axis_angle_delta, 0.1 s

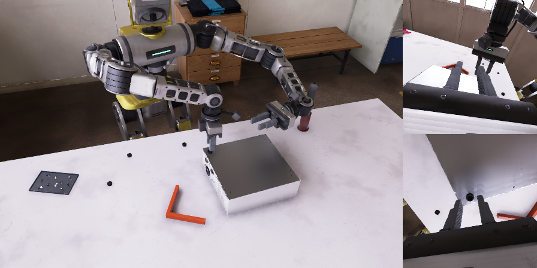R 432 35 883, 0 0 -100, 96 -29 0, 30. L 501 180 970, 0 -100 0, -100 0 0, 30. Base. Camera 1214 -439 1710, -66 37 -65, 48 87 0

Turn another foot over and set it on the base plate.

right position: 0.0 -0.4 0.0; rotation: 0.00 0.00 -1.00 0.5
left position: 0.2 -0.5 0.0; rotation: 0.00 0.00 -1.00 1.0
base: 0.1 0.0 -1.1
